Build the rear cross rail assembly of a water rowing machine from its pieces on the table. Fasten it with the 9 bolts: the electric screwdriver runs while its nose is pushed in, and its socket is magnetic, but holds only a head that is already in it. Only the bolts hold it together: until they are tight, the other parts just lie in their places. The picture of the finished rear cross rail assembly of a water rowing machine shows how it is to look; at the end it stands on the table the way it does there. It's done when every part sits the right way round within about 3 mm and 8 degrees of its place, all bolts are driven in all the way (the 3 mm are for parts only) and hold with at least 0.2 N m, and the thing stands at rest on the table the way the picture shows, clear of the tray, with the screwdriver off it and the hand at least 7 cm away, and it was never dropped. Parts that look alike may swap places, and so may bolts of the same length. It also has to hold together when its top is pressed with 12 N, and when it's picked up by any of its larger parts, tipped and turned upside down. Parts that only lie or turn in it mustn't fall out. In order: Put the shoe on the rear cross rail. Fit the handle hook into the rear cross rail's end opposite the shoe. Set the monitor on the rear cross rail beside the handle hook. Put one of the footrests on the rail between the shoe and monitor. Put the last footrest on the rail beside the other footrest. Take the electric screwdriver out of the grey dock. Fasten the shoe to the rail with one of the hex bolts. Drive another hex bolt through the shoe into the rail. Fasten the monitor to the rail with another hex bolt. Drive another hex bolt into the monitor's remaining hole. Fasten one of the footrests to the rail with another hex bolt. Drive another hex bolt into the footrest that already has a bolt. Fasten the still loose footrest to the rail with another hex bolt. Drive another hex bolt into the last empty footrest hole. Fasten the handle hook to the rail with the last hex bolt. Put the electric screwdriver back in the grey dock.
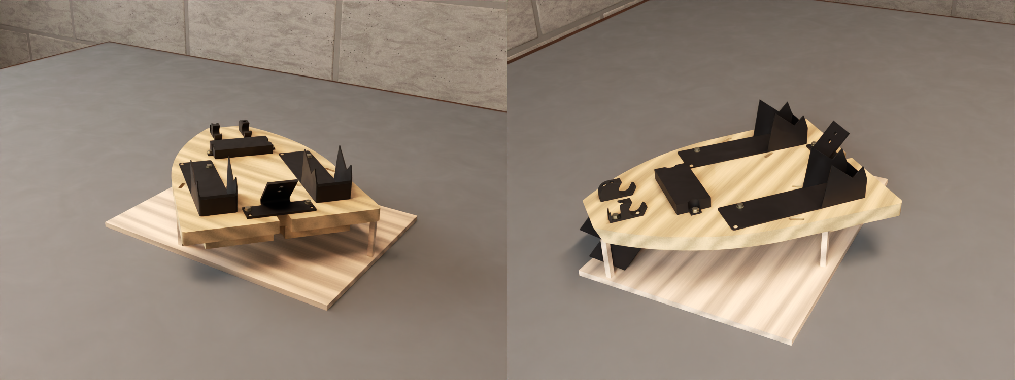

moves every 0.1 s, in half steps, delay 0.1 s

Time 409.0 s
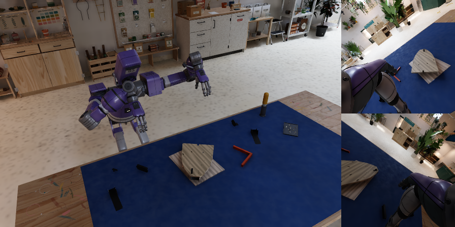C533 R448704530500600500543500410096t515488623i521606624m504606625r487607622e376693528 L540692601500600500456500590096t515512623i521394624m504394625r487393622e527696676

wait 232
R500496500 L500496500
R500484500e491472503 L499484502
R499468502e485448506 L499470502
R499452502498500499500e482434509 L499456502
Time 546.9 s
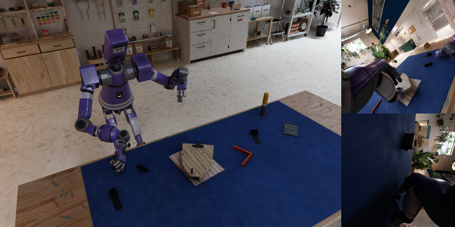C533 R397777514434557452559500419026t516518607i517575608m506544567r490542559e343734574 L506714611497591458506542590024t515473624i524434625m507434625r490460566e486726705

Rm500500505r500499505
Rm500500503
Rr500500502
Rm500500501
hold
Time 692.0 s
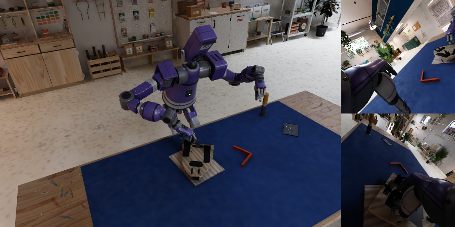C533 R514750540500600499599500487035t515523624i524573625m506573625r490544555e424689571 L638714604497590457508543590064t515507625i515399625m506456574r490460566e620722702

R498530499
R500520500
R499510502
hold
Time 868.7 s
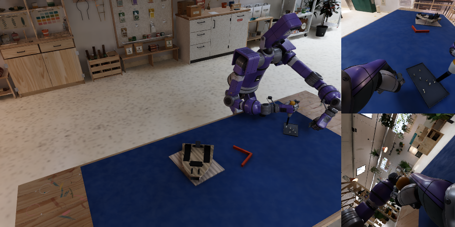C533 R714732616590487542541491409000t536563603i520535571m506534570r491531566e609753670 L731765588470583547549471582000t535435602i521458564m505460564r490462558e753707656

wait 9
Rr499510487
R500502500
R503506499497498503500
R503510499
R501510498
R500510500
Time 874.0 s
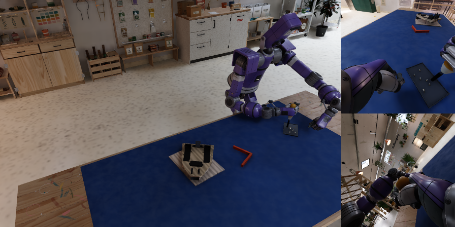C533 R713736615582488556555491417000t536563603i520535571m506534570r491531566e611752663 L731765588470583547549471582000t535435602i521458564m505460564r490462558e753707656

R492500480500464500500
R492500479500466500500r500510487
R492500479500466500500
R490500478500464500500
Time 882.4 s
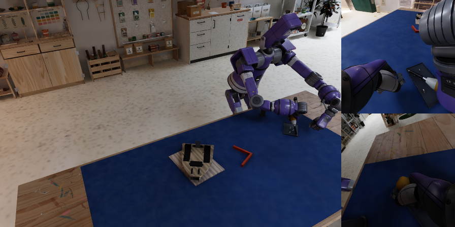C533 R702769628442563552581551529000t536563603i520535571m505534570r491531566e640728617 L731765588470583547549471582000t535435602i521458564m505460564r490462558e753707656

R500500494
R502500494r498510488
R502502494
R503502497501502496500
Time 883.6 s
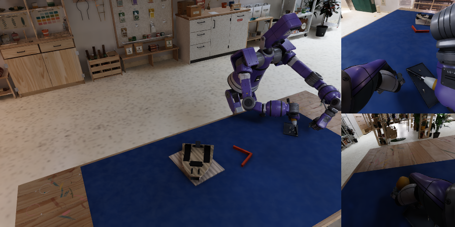C533 R707772628474578557597522513000t536563603i520535571m505534570r491531566e627733621 L731765588470583547549471582000t535435602i521458564m505460564r490462558e753707656

R516502495499518464500
R516502495499518464500
R516500495499518464500r500510487
R518498497499516464500
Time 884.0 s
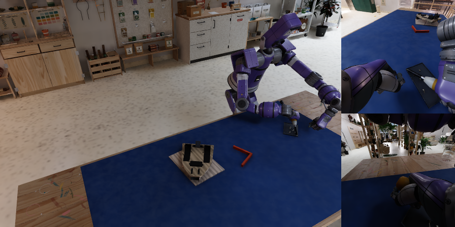C533 R711772627503582557600497499000t536563603i520535571m505534570r491531566e619739627 L731765588470583547549471582000t535435602i521458564m505460564r490462558e753707656

R518498497499518464500
R516498497499518464500
R516498495499516464500
R516496495499516464500
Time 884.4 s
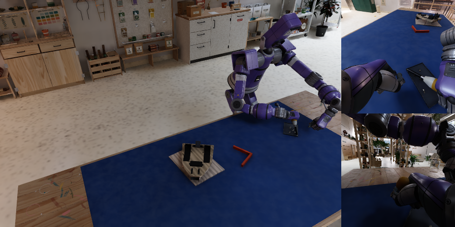C533 R716772626531579553595472487000t536563603i520535571m505534570r491530565e613744636 L731765588470583547549471582000t535435602i521458564m505460564r490462558e753707656

R515496494499518464500
R512496496499516464500
R512494496500514466500
R511494497500512473500r499511488
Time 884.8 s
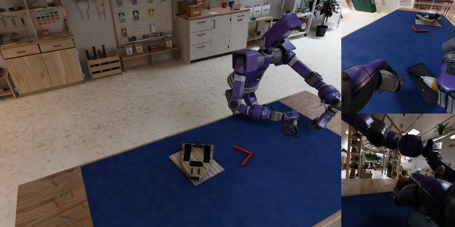C533 R720770625556569545582449476000t536563603i520535571m505534570r491530565e612749647 L731765588470583547549471582000t535435602i521458564m505460564r490462558e753707656

R506492500502508482500
R503492503501502490500
R500490506502500494500
R501486511
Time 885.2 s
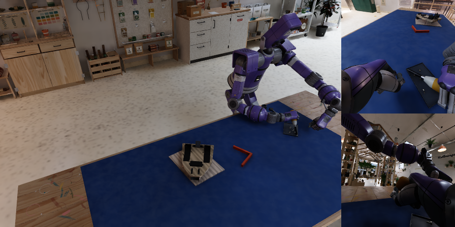C533 R721769625568561540573437471000t536563603i520535571m505534570r491531566e613751654 L731765588470583547549471582000t535435602i521458564m505460564r490462558e753707656

R501480517
R501478521
R503478524
R501482521
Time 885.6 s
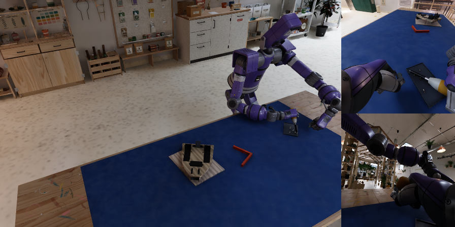C533 R722765628569560541572437471000t536563603i520535571m505534570r491531566e612751656 L731765588470583547549471582000t535435602i521458564m505460564r490462558e753707656

hold
Rr498510487
Rm500510489
hold
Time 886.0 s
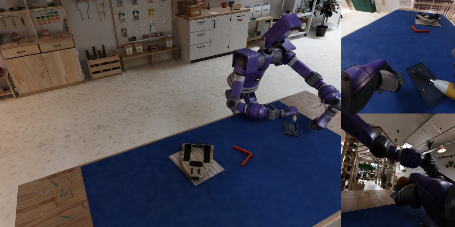C533 R722763631569560541572437471000t536563603i520535571m505534570r491531566e611751657 L731765588470583547549471582000t535435602i521458564m505460564r490462558e753707656

R500498500499500502500
Rr499510487
hold
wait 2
Rr500510487
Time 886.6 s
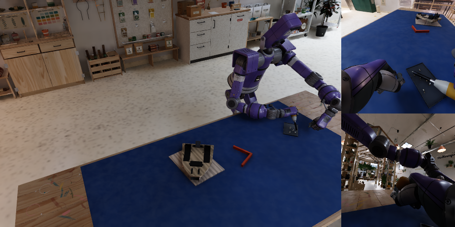C533 R722763631569560541572437471000t536563603i520535571m505534571r491531566e611751656 L731765588470583547549471582000t535435602i521458564m505460564r490462558e753707656

hold
hold
hold
Rm500509488
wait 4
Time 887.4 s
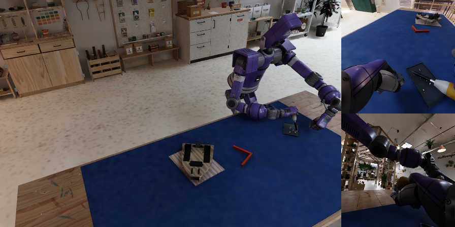C533 R722763631569560541572437471000t536563603i520535571m505534570r491531566e611751656 L731765588470583547549471582000t535435602i521458564m505460564r490462558e753707656

hold
Rr499510487
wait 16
R497490497
R494480492501502503500
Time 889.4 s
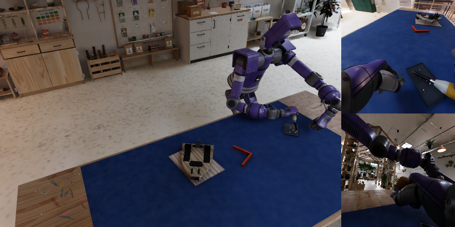C533 R722763631569560541572437471000t536563603i520535571m505534570r491531566e611751656 L731765588470583547549471582000t535435602i521458564m505460564r490462558e753707656

R485472480505504504500
R476472469510506503500
R466464451514510502500
R456456435520512504500
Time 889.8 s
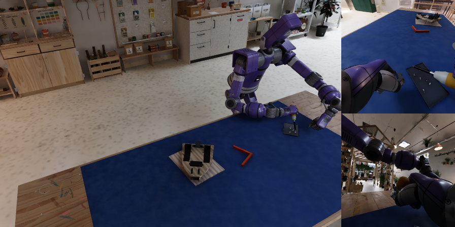C533 R719757626569558542572440465000t536563603i520535571m505534570r491531566e608750654 L731765588470583547549471582000t535435602i521458564m505460564r490462558e753707656

R447452426524514504500
R441452422526516504500e458472467
R440454426525516502500 L488494498496498499500
R438452427523516501500 L472484495492498499500
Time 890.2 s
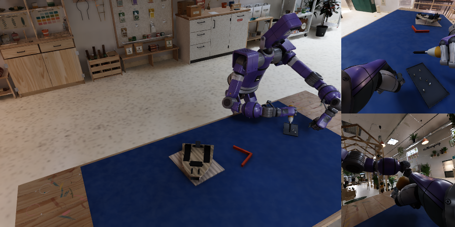C533 R706746609573551545568451445000t536563603i520535571m505534570r491531566e599744647 L730765588470583547548471583000t535435602i521458564m505460564r490462558e754707657

R435454428523516499500 L451474495485496499500
R433454428523516499500r499510486 L431462492482494498500
R433456429524516497500 L416456492477492499500
R431456433523516495500e463472486 L410454492475492498500
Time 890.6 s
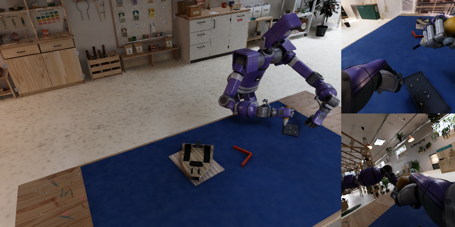C533 R694738596578543545561460432000t536563603i520535571m505534570r491531566e593740644 L719759586470588537546479587000t535435602i521458564m505460564r490462558e757709660

R428456438523516495500 L408452493475492500500
R424454442523516493500 L408450493475492500500
R421450445521514492500 L406450492473492500500e494496494
R419454446520514490500r499510487 L408452493473492498500
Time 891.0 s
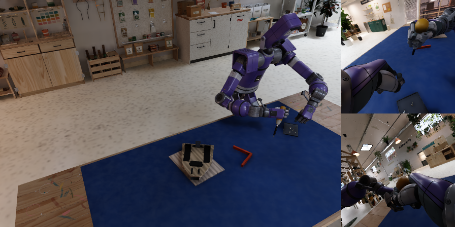C533 R679728582585531542550470419000t536563603i520535571m505534570r491530565e586735642 L700749583469593518540495591000t535435602i521458564m505460564r490462558e759711662

R415454445518514489500 L406452492473490498500
R416460449519514487500 L406454492473490500500
R412460454520514485500 L406454490473492500500
R408464459520512485500 L406454490475492498500
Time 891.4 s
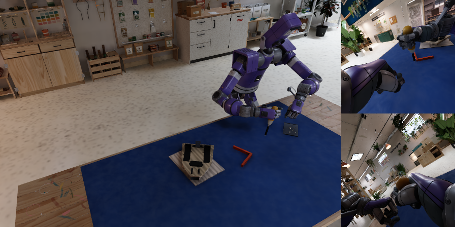C533 R662718571591518536540479411000t536563603i520535571m505534570r491530565e581731642 L681739580470596498534513593000t535435602i521458564m505460564r490462558e754711659

R402462464518510485500e477482507 L403454487473492498500
R403466468514510482500 L407454488473492498500
R408466474513510481500 L417458490475492498500
R413470478513508481500e485490508 L429462491479492499500e451490476
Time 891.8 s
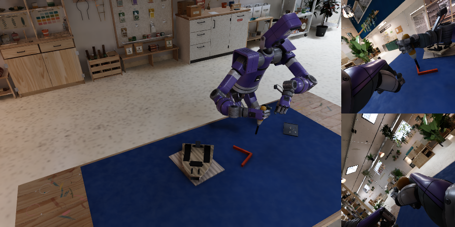C533 R642710563595501530530486406000t536563603i520535571m505534570r491530565e577728643 L661730577473594479529529591000t535435602i521458564m505460564r490462558e743712653

R428474483511506485500r500510487 L447472495485494499500e468478477
R443480488508504488500 L463480496490498499500
R469488492504502493500 L484492499494498500500e492488491
L496498499
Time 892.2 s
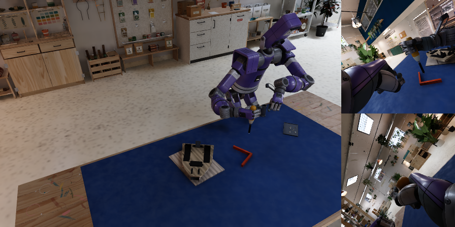C533 R628705560596488525524490403000t536563603i520535571m505534570r491530565e574726644 L651724575474592469527538589000t535435602i521458564m505460564r490462558e735709648

hold
hold
R499498502m501510488
hold
B500498500
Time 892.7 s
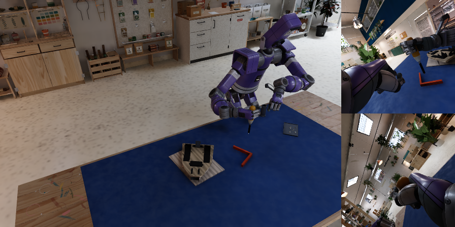C533 R628705559596487525524490403000t536563603i520535571m506534570r491530565e574726644 L651724575474591468526538589000t535435602i521458564m505460564r490462558e735708648

B500495500
B500491500
Rr499510488 B500488500
B500485500
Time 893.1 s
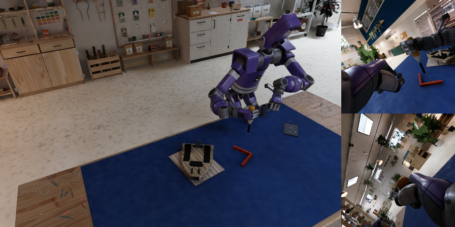C533 R626704559596487525524490403000t536563603i520535571m506534570r491530565e573726643 L649724575474591468526538589000t535435602i521458564m505460564r490462558e733708647

Rm500510488 B500483500
B500480500
B500477501
B500474501
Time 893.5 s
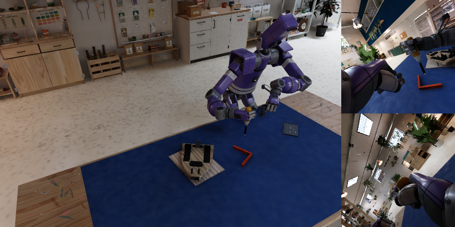C533 R620705556596487525524490403000t536563603i520535571m506534570r491531566e566726640 L643724572474591468526538589000t535435602i521458564m505460564r490462558e727708644

B500472500
B501469500
B501467500
Rm500510489 B500465501
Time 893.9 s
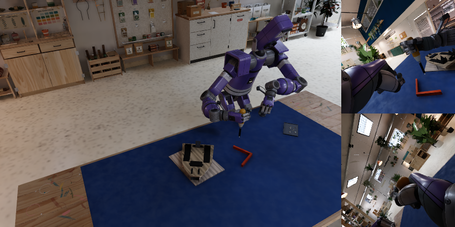C533 R610705551596487525524490404000t536563603i520535571m506534570r491531566e556726635 L633724566474591468526538589000t535435602i521458564m505460564r490462558e716708639

B500465501
B500463500
R502498501 B500462500
B500461500
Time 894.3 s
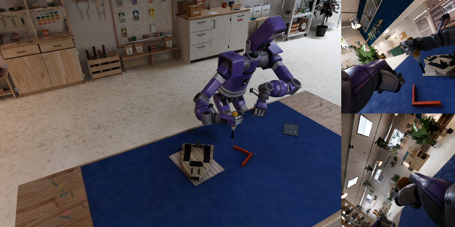C533 R596704544596487526525490404000t536563603i520535571m506534570r491531566e543726628 L620724560474591468526538589000t535435602i521458564m505460564r490462558e703708632

B501460501
Rm499509488 B501459501
B500459501
B500459500
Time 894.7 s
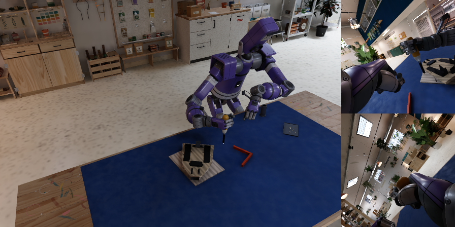C533 R582705536596487526525490404000t536563603i520535571m505534570r491531566e528726620 L605724552474591468525538589000t535435602i521458564m505460564r490462558e688708625

B500458500
Rr499510487 B500459500
B500460501
Rm500510488 B500461501
